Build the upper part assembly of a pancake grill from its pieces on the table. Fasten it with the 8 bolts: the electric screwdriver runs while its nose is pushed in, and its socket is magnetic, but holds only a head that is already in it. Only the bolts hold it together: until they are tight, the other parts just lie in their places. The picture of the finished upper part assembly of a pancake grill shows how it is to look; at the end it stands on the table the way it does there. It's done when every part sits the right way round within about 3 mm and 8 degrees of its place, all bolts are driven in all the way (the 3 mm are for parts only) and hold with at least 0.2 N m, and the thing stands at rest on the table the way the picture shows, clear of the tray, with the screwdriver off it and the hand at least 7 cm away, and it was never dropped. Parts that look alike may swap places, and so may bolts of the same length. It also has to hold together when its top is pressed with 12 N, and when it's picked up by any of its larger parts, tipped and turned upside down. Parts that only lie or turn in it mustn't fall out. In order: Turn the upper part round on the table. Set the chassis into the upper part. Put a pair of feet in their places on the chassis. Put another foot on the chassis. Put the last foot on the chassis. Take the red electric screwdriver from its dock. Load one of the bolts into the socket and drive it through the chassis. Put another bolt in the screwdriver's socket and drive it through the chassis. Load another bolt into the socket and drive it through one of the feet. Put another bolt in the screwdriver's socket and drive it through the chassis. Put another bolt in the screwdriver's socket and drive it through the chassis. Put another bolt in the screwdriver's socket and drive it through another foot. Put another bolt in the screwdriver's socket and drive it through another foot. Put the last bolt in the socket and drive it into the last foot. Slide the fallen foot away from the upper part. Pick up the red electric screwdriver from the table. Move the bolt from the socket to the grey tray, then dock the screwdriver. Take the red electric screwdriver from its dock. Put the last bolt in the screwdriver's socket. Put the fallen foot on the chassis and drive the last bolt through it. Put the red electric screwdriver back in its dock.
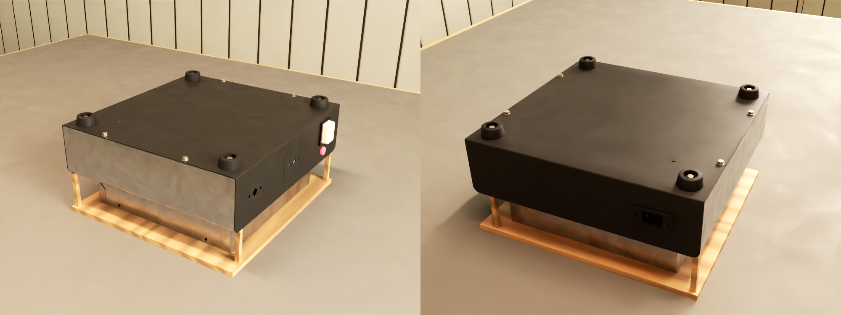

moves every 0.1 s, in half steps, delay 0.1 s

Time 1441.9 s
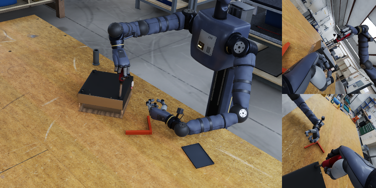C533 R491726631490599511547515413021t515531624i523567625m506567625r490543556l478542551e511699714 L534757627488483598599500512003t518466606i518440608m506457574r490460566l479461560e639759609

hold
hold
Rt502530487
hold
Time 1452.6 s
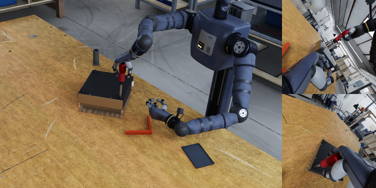C533 R492726630504600503407503536037t515521624i524573626m506573625r490540566l479539560e522686700 L534757627488483598599500512003t518466606i518440608m506457574r490460566l479461560e639759609

R499504502
hold
hold
Rt500499500i500497500m500497500
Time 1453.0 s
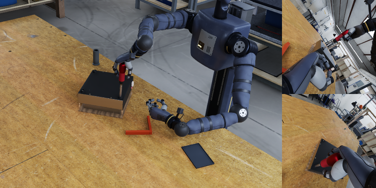C533 R492726630504600503408503538037t515521624i524573626m506573625r490540566l479539560e523685699 L534757627488483598599500512003t518466606i518440608m506457574r490460566l479461560e639759610

Ri500488500m500489500
Rt500506499i500496499m500497499l500500499
Rt502521495i499492497m499494497r500501498l500500498
Rt503534489i498486495m499491495r500500497l501500497
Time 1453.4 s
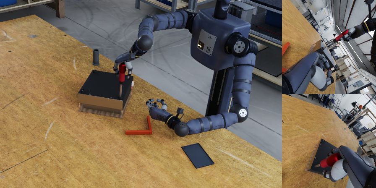C533 R492726630504600503408502538030t515523624i524570626m506566625r490540566l478539559e523685699 L534757627488483598599500512003t518466606i518440608m506457574r490460566l479461560e639759610

Rt503530489i498482494m499488495r500500497
Rt503527490i497477493m500489496r500500497l501501497
Rt504527489i497475492r500500497
Rt504528488i496474491m500490496r500500497l500500498
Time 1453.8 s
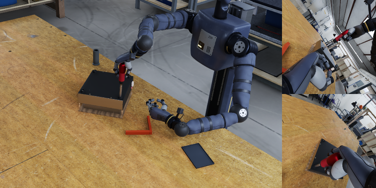C533 R492726630504600504408502538017t515533622i524569625m506560622r490540562l479540556e523685699 L534757627488483598599500512003t518466606i518440608m506457574r490460566l479461560e639759610

Rm500490496r500500497l500500498
Rl500500498
Rr500501497l500501498
Rl500501498
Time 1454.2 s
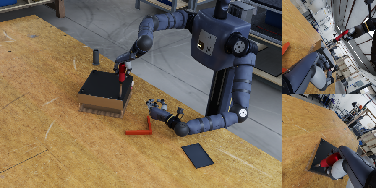C533 R492726631504600504408502538016t515533623i523569625m506559622r490540559l479540553e523685699 L534757627488483598599500512003t518466606i518440608m506457574r490460566l479461560e639759610

hold
Rr499501499l500501499
hold
Rr499501499
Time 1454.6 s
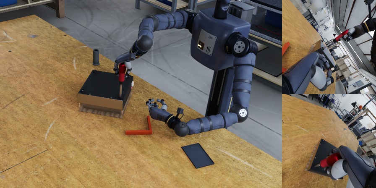C533 R492726631504600504408502538016t515533623i523569625m506559622r490541557l478542551e523685699 L534757627488483598599500512003t518466606i518440608m506457574r490460566l479461560e639759609

Rt504528488r500502499
hold
hold
R500502500498492499500m500491496
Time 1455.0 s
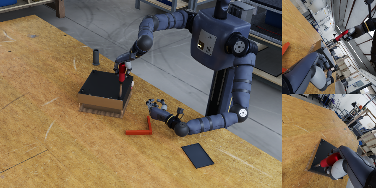C533 R492726631504600504408502538016t515533623i523569625m506559622r490543556l478542551e523685699 L534757627488483598599500512003t518466606i518440608m506457574r490460566l479461560e639759609

R500500500498478499500
R499500502498466499500t503527488i498475491
R499500502498462499500
R499500502499462498500t503527489
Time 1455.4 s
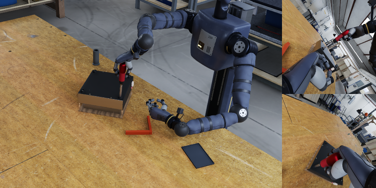C533 R492726631503600505402502521016t515533623i525569625m506559622r490543556l478542551e520684703 L534757627488483598599500512003t518466606i518440608m506457574r490460566l479461560e639759609

R501500502499464498500i495476492
R501500504498464499500t504526490e475494537
R501500504498462499500t505525490m500492496
R501500504501462498500t504524491i497476492
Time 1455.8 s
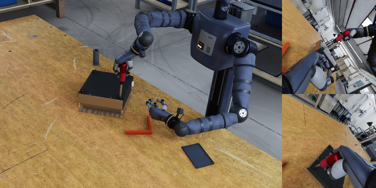C533 R492726631501600505400502494016t515533623i524569626m506559623r490543556l478542551e514684711 L534757627488483598599500512003t518466606i518440608m506457574r490460566l479461560e639759609

R499500502501464498500i497477492m500493497
R499500502499464498500t503523491m500494497
R499500504498464499500t503522492
R499500504500462500500
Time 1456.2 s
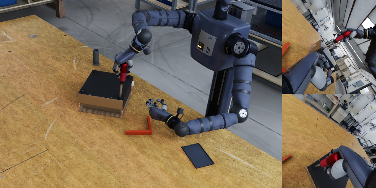C533 R492726632500600506406502467016t515533623i524569626m506559623r490543556l478542551e510684718 L534757627488483598599500512003t518466606i518440608m506457574r490460566l479461560e639760609

R499500504501462498500t503521492i497478492
R499500504501464498500m500495497
R499500502499464498500e488502530
R499502502498464499500t503523491i497477492m500494497
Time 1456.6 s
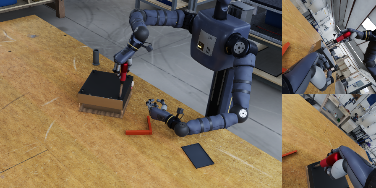C533 R491726632499600506419503442016t515532623i524569626m506559622r490543556l478542551e506686724 L534757627488483598599500512003t518466606i518440608m506457574r490460566l479461560e639760609

R499500504500464500500t504524491m500493497
R497500503501462498500i496477492
R497502503501462498500
R497502503501464498500t504523491
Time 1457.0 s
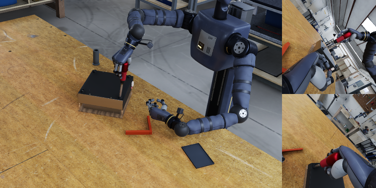C533 R491726633497600505438503422016t515533623i525568626m506559622r490543556l478542551e504688730 L534757627488483598599500512003t518466606i518440608m506457574r490460566l479461560e639760609

R497500503501464498500m500494497
R498500501501464498500
R497500503500464500500t504522492
R497502503500462500500
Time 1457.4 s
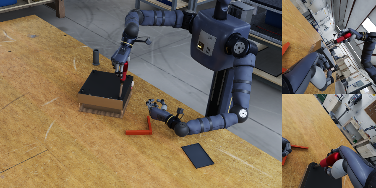C533 R490726633496600505461503408016t515532623i524569626m506558622r490543556l478542551e503690733 L534757627488483598599500512003t518466606i518440608m506457574r490460566l479461560e639760609

R497502503501462498500e499506504
R498502501502464499500 Le498496499
R498502501502464501500
R498502501500462500500
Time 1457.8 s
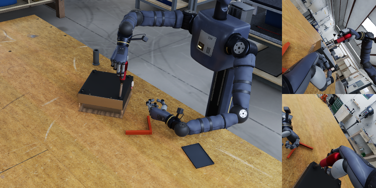C533 R490726633495600504488503401016t516532623i524569626m506558622r490543556l478542551e502692734 L534756627488483598599500512003t518466606i518440608m506457574r490460566l479461560e639760609

R498502501501462498500
R498502501502464499500
R498502499502464501500t503522492
R498502499502462501500
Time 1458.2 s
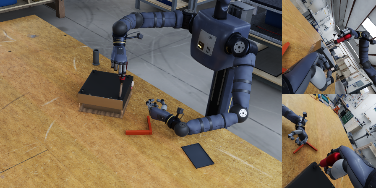C533 R489726633494600502515503401016t516532623i524569626m506558622r490543556l478542551e503694731 L534757627488483598599500512003t518466606i518440608m506457574r490460566l479461560e639759609

R498502501502462499500
R498502501502470499500
R500502500502484501500
Rm500495497
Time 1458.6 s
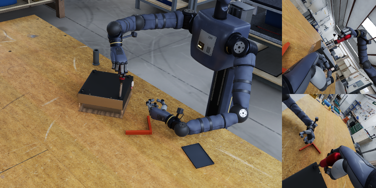C533 R489726633494600501539503408016t515532623i524568626m506558622r490543556l478542551e505695726 L534757627488483598599500512003t518466606i518440608m506457574r490460566l479461560e639759609

hold
R499502502
hold
hold
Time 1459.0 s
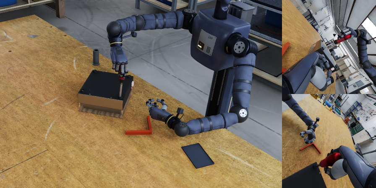C533 R489726633494600501539503408016t515532623i524569626m506558622r490543556l478542551e505695726 L534757627488483598599500512003t518466606i518440608m506457574r490460566l479461560e639759609

hold
hold
hold
hold
hold
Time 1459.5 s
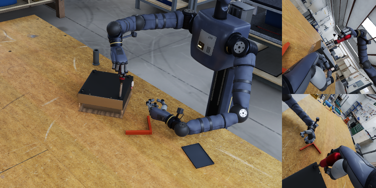C533 R489726633494600501539503408016t515532623i524569626m506558622r490543556l478542551e505695726 L534757627488483598599500512003t518466606i518440608m506457574r490460566l479461560e639759609

Ri496476491
hold
hold
Rt504523491m500494497
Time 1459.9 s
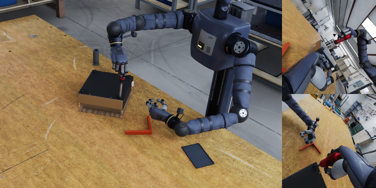C533 R489726633494600501539503408016t515532623i523569626m506558622r490543556l478542551e505695726 L534757627488483598599500512003t518466606i518440608m506457574r490460566l479461560e639759609

hold
Rt503524491
hold
Ri498475491
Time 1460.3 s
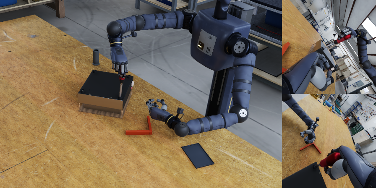C533 R489726633494600501539503408016t516532623i523569626m506558622r490543556l478542551e505695726 L534757627488483598599500512003t518466606i518440608m506457574r490460566l479461560e639759609

hold
hold
Rt504523491i495476491
Rt504522492
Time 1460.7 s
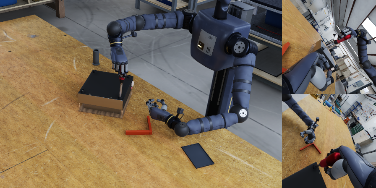C533 R489726633494600500539503408016t515533623i526568626m506558622r490543556l478542551e505696726 L534757627488483598599500512003t518466606i518440608m506457574r490460566l479461560e639759609

Rm499494497
hold
hold
hold
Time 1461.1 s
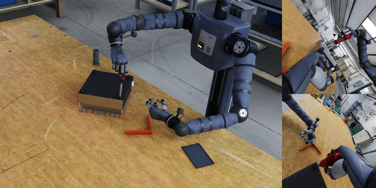C533 R489726633494600501539503408016t515532623i523569626m505558622r490543556l478542551e505696726 L534757627488483598599500512003t518466606i518440608m506457574r490460566l479461560e639759609

Rt504523491
hold
hold
hold
hold
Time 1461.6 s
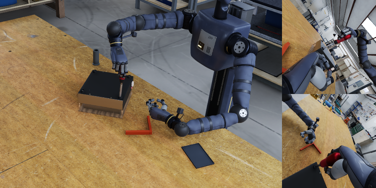C533 R489726633494600501539503408016t515532623i523569626m505558622r490543556l478542551e505696726 L534757627488483598599500512003t518466606i518440608m506457574r490460566l479461560e639759609

hold
hold
Rt503523492
hold
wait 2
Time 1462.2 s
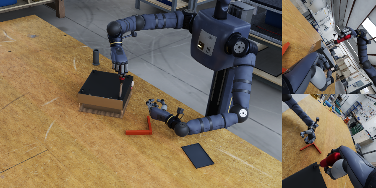C533 R489726633494600501539503408016t515533623i523569626m505558622r490543556l478542551e505695726 L534757627488483598599500512003t518466606i518440608m506457574r490460566l479461560e639759609

Rt503522492
Rt503521492m500496498
hold
hold
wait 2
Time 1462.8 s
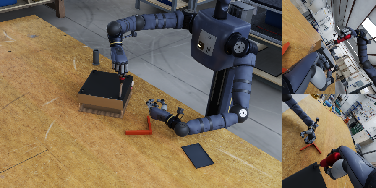C533 R489726633494600501539503408016t515533623i523569626m505558622r490543556l478542551e505695726 L534757627488483598599500512003t518466606i518440608m506457574r490460566l479461560e639759609

hold
hold
hold
hold
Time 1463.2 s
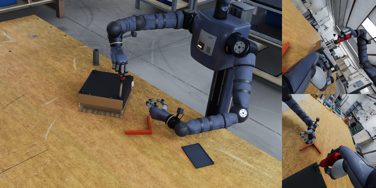C533 R489726633494600501539503408016t515533623i523569626m505558622r490543556l478542551e505695726 L534757627488483598599500512003t518466606i518440608m506457574r490460566l479461560e639759609

hold
hold
hold
hold
